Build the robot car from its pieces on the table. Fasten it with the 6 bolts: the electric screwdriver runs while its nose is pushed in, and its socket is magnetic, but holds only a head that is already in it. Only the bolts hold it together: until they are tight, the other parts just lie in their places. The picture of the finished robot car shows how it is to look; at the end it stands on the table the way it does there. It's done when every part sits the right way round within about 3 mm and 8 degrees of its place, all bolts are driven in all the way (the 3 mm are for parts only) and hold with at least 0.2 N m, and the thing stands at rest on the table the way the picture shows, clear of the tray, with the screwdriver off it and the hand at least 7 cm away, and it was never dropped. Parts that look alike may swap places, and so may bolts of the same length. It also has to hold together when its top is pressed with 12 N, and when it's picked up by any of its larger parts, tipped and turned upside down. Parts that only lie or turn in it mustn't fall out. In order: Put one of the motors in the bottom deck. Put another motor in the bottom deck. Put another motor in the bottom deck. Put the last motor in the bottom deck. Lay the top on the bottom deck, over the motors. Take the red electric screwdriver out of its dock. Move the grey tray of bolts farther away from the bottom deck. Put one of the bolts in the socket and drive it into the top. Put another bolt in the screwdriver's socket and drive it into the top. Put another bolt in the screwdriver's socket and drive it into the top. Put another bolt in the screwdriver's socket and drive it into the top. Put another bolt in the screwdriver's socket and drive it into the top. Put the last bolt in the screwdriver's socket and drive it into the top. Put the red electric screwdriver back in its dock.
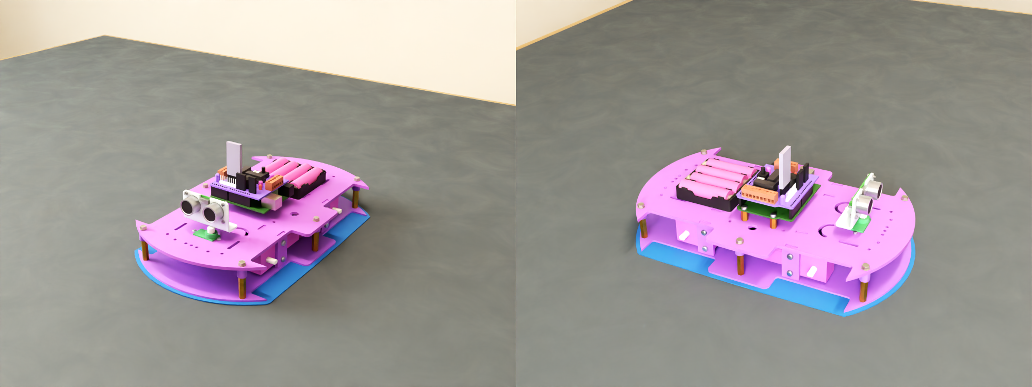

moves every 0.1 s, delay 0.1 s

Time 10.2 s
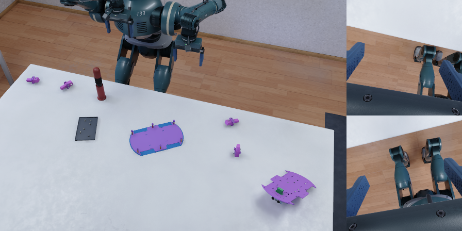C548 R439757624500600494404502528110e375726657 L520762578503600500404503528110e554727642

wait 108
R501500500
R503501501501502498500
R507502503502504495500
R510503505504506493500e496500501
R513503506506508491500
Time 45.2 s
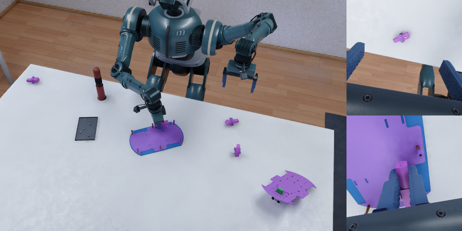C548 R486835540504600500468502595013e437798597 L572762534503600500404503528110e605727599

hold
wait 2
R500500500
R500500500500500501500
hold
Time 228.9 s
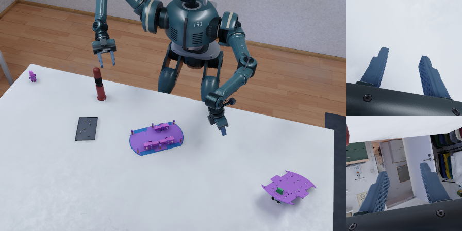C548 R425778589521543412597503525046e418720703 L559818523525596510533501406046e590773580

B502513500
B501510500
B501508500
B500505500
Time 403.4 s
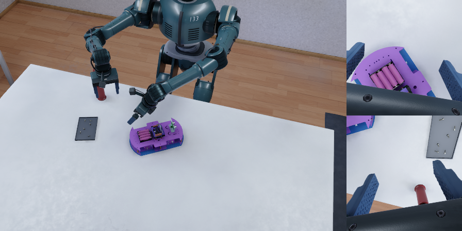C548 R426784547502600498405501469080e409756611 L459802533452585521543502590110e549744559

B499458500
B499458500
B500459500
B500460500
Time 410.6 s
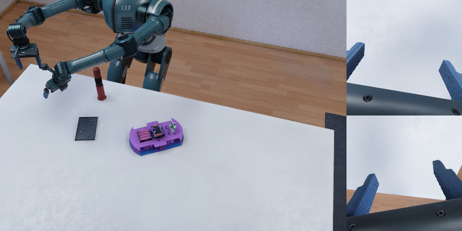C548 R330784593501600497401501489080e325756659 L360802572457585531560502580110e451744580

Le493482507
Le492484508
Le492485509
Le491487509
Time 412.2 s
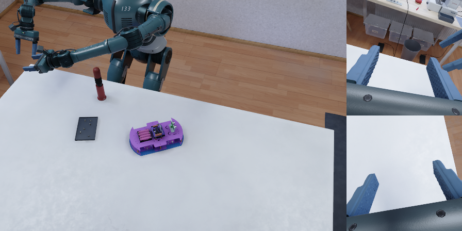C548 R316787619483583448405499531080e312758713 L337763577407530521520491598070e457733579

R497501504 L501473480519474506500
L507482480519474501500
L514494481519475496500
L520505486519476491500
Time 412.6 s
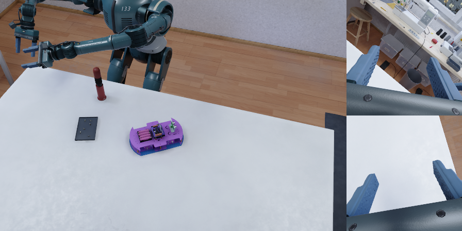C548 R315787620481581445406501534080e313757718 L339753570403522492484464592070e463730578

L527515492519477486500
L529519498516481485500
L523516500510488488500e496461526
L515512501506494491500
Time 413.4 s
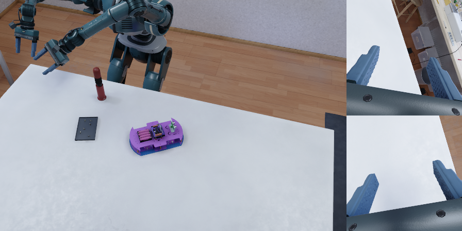C548 R315787620481582445406501534080e313757718 L354762569421554470442451565070e462701595

L511508503504496493500e488482527
L516511507506495491500
L528518514509494486500e523507479
L540525522512495480500e530515468
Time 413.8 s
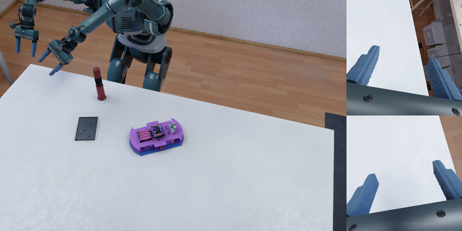C548 R315787621481582445406501534080e313757718 L360766571430565469432454557070e460695603

L546525527512496477500
L548522530512497476500
L551517533512499475500
L553513534512500475500
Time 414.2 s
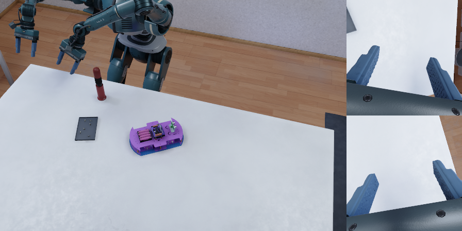C548 R315787620481582445406501534080e313757718 L382775584461590481415473545070e472699593

L553510534511502476500e511499498
L551508532510502477500
L546507528509502479500
L538507523508502483500
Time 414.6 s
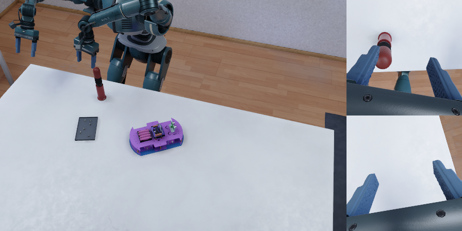C548 R315787620481582445406501534080e313757718 L400778596489599493411493545070e476698592

L524510514505502489500e499501499
L510512506
L502508501
hold
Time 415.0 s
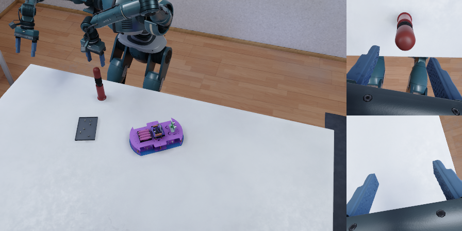C548 R315787620481582445406501534080e313756718 L408782601502600499412502547070e476698592

hold
L500500500
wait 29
L500502499500500499484
L498510497
L496520494
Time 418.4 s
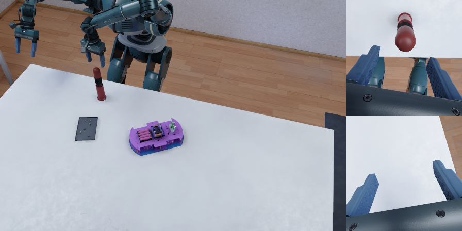C548 R315787620481582445406501534080e313757718 L408782600502600499412502547065e476699591

R500500500 L496525493500499500500
L497527494
L499527498e488509496
L500527500
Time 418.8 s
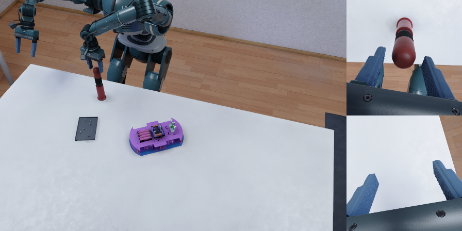C548 R315787620481582445406501534080e313756718 L407792598503600499411503546054e471703589

L500526500
L501524500
L501519500
L501512500
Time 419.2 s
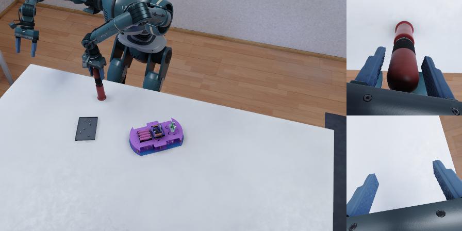C548 R315787620481582445406501534080e313756718 L407803598503600499411503546054e467708587

L500506500
hold
hold
L500499500500500500460
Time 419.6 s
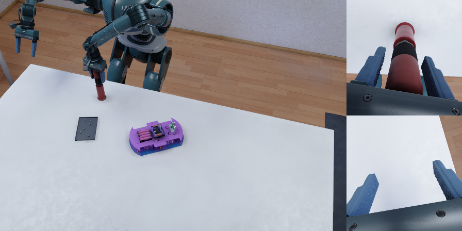C548 R315787620481582445406501534080e313756718 L407807598503600499411503546054e466709586

L500499500500500500460
L500500500500500500460
L500500500500500500460
L500500500500500500464
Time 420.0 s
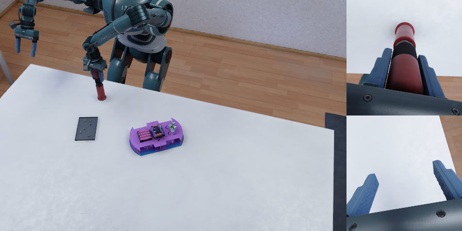C548 R315787620481582445406501534080e313756718 L407806598503600499411503546036e466709586

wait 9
L500498500
L500489500
L500476499
L499464499
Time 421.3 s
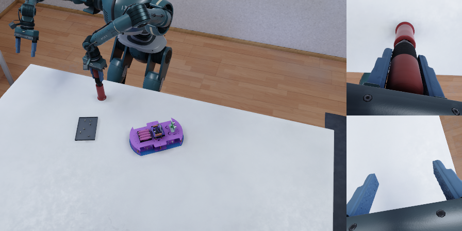C548 R315787620481582445406501534080e313756718 L407804598503600499411503546036e466709586

L499460499
L499458500
L500458501
L500461500e511487509
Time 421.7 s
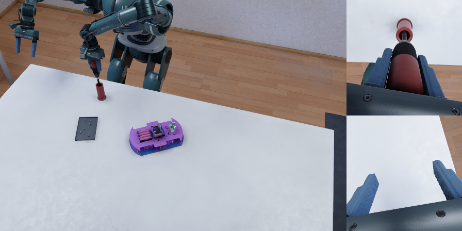C548 R315787620481582445406501534080e313756718 L407785598503600499411503546036e475702589

L499466500
L499476500
L500484500
L500492500
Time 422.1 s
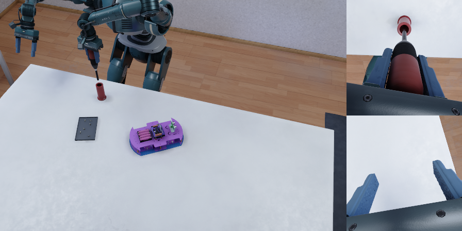C548 R315787620481582445406501534080e313757718 L407775598503600499411503546036e477699591

hold
hold
hold
hold
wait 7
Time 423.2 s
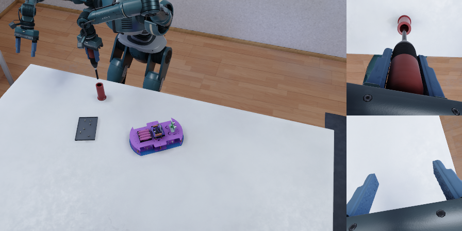C548 R315787620481582445406501534080e313757718 L407774598503600499411503546036e478699591

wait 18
R503501498500499500530 L503500497499500501500
R511504490501498500500 L511502488497501502500
R522509481501497500500 L521503477495502503500e525499498
R532512472502496500500 L530504467492502505500
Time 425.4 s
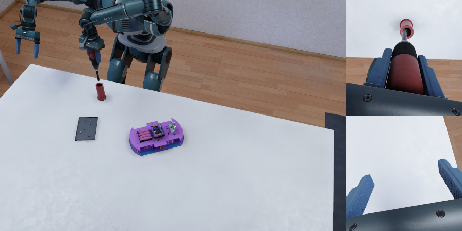C548 R318788618482582446405501532099e313757716 L409774594501600497412502547036e480699591

R538514468502495500500 L536505462491503506500
R540513466502495500500 L538505460490503506500e552517490
R540514465502495499500 L538505459490503506500e555529487
R538515465502495499500 L538506459490503506500e557539488
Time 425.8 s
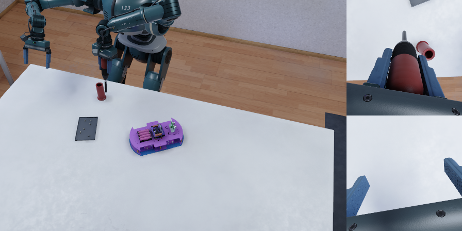C548 R334794604486584447403500525110e312763699 L424777578492598484414501550036e499702588

R537516466503495500500 L538506458490503506500e556542493
R538514466502495500500 L538505459490503506500e553542500
R538513466502495500500 L538505459490502505500
R538514466502495500500 L538506460490502506500e546541512
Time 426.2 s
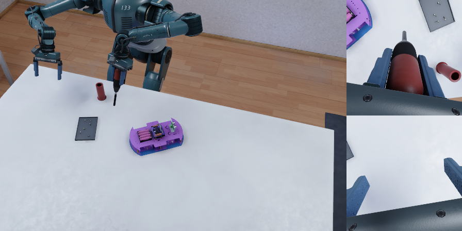C548 R350800589491586449402500518110e317767678 L441780561482594471416501554036e523719585

R537515466502494499500 L536505461490503506500
R538515466502494499500 L533505465491502505500
R537515467502495500500 L527503472493502504500
R537515468502495500500 L519502481495501502500
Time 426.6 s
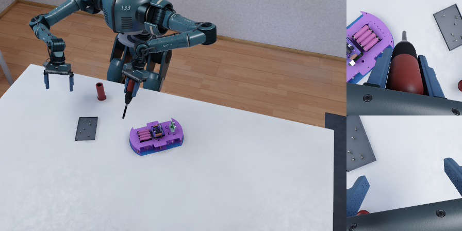C548 R365806574495588452400500510110e327771660 L455783546473587459418501557036e540734591

R538515468502495499500 L512501488497501501500
R538515466501495499500 L504500495499500501500
R538515466501494500500
R538515467502494500500
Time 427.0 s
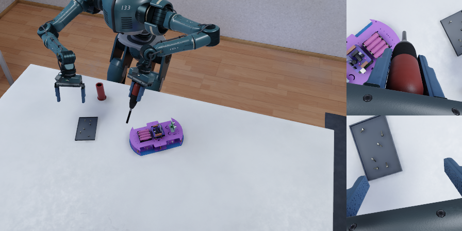C548 R381813560499589455400500503110e341773645 L460784541471585457418501558036e544739594

R535515469502495499500
R529516474501496499500
R519517481
R509516490500499500500
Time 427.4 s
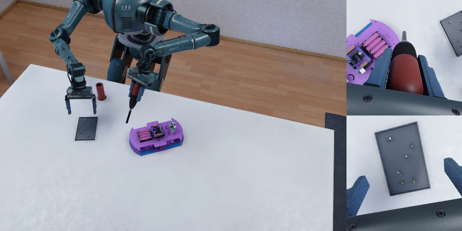C548 R394820548503590457400501496110e358773634 L459784541471585457418501558036e544738594

R502512497
R500506500
hold
hold
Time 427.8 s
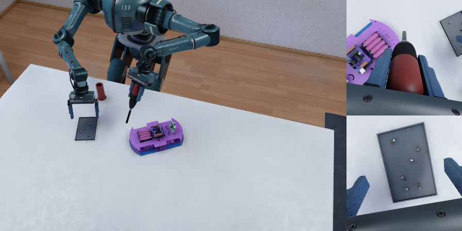C548 R396824546503590457400501495110e363774633 L459784541471585457418501558036e544738594

hold
hold
hold
hold
hold
hold
hold
hold
hold
hold
hold
hold
hold
hold
hold
R500500500
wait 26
R500501500
R499511498
R498522496
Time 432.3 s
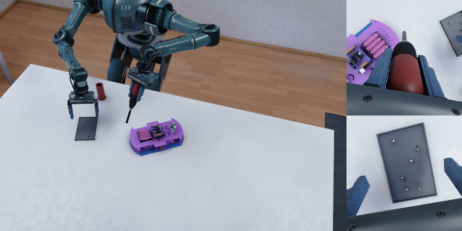C548 R396824546503590457400501495110e363774633 L459784541471585457418501558036e544738594

R499529496500499500500
R500530497
R500525499
R500518500
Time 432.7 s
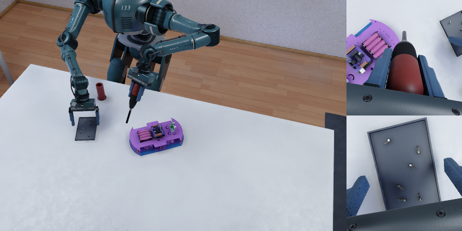C548 R395836545503591458400501494110e367778633 L459784541471585457418501558036e544738594

R500508500
R500503500
hold
hold
hold
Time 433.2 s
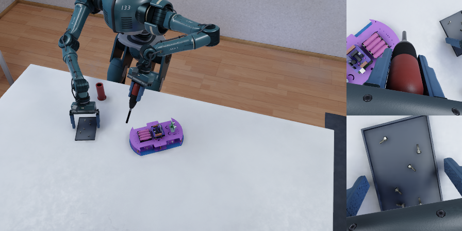C548 R395840545503590457400501494110e368780634 L459784541471585457418501558036e544738594

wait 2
R500500500
R500502500
R501503500
R500504500
R500503500
R500502501500501500500
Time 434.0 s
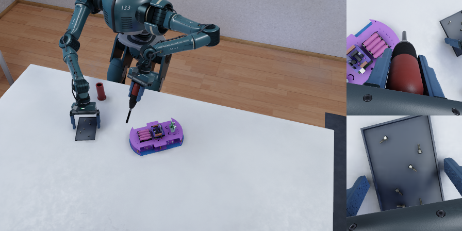C548 R395841544503590457400501494110e369781633 L459784541471585457418501558036e544738594

hold
hold
R500501500500500500460
R500501500500500500460
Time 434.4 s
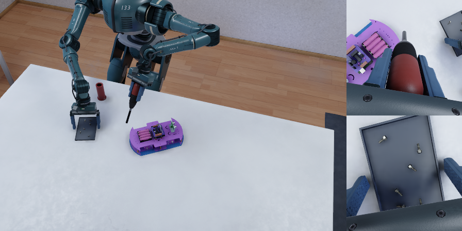C548 R395841545503590457400501495110e369781634 L459784541471585457418501558036e544738594

R500501500500500500460
R499501500500500500460
R500501500500500500490
R499501500500500500490
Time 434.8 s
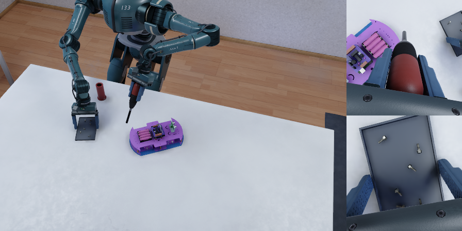C548 R395841545503590457400501495096e369781634 L459784541471585457418501558036e544738594

R499501500500500500490
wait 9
Re509517505
hold
R500501500
hold
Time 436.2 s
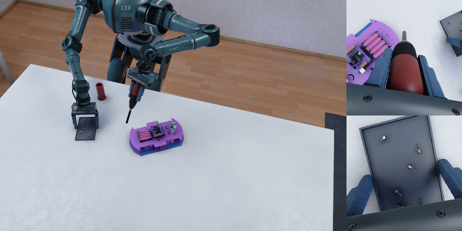C548 R395841545503590457400501495096e371785635 L459784541471586457418501558036e544739594

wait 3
R499498500
R498490501
R494484506
R487481516 L501498501499500500500
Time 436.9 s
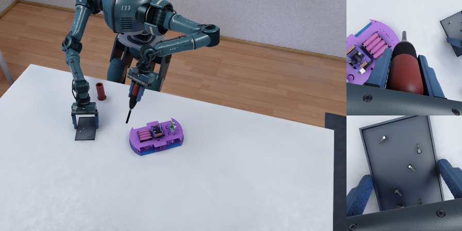C548 R394840545503591458400501495096e369785635 L459784541471586457418501558036e544739594

R478485528
R470491537
R466494540
R465497541
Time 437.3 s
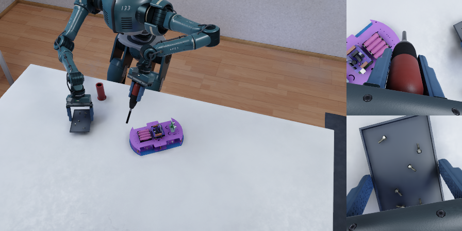C548 R386836555503590457400501495096e356789643 L460784541471585457418502558036e545739594

R465498541
R464497541e462504540
R463497541
R463497541 L500498501
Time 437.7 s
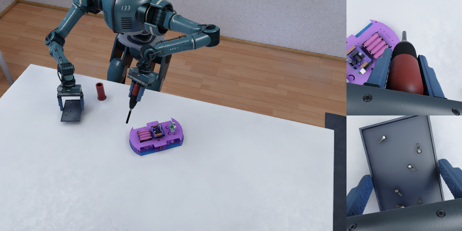C548 R372836573503590458400501495096e340794660 L460784541471585457418502558036e545739594

R465497540
R468496537
R474497531
R481501522
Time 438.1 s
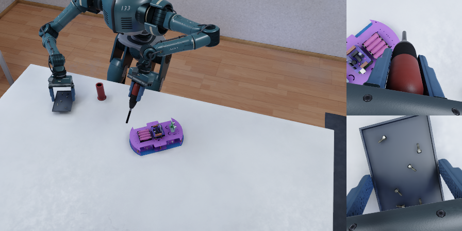C548 R357836590503591458400501495096e328793678 L459784541471585457418502558036e544739594

R488504513
R495506507
R498505503
R500502501
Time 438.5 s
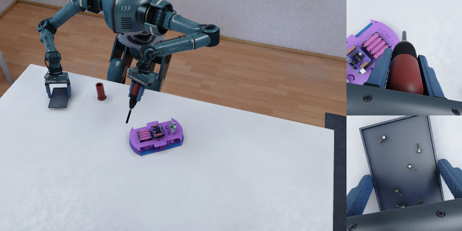C548 R352839596503590458400501495096e325793686 L459784541471585457418502558036e544739594

R500498500
hold
hold
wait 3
R500498501
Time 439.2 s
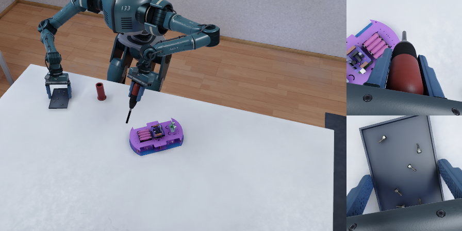C548 R352840597503590458400501495096e326793686 L459784541471585457418502558036e544739594

R500501501
R500503501
R500502500
R500503500
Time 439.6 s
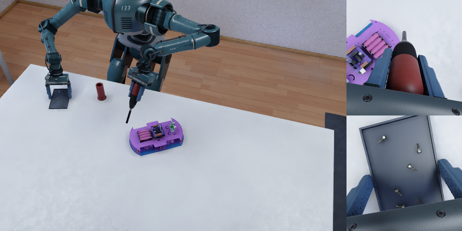C548 R352841597503590457400501495096e326793686 L459784541471585456418502558036e544739594

hold
R500502500
R500501501
hold
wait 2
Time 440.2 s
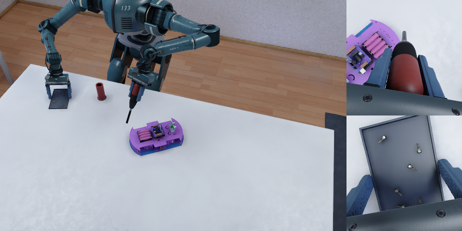C548 R352841597503590457400501495096e326793686 L460784541471585457418502558036e544739594

hold
hold
Re504506500
hold
hold
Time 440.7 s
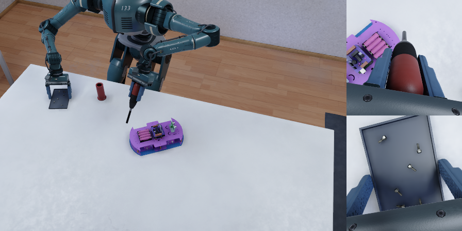C548 R352841597503590457400501495096e326794686 L460784541471585457418502558036e544739594

R501503500500500500514
hold
R501503500
hold
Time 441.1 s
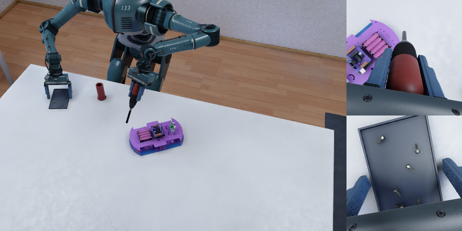C548 R351841597503590457400501495109e327795687 L459783541471585456418502558036e544739594

R502496500501500500500
R502484501502500500500
R501473503505500500500
R502471508511500501500
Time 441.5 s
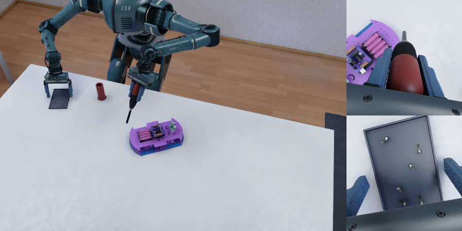C548 R352837597503591459400501495110e326794686 L460784541471585457418502558036e544739594

R503474510516500501500
R503477511518500501500
R502480511517500501500
R501483510514500500500e501485481
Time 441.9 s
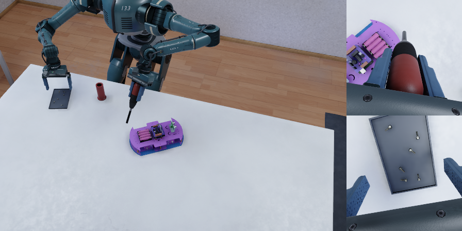C548 R353826601502598480400501495110e326789677 L460784541471585456418502558036e544739594

R501487508511500500500e498484486
R500491505507500500500
R501495503504500500500e499491494
R500498501502500500500
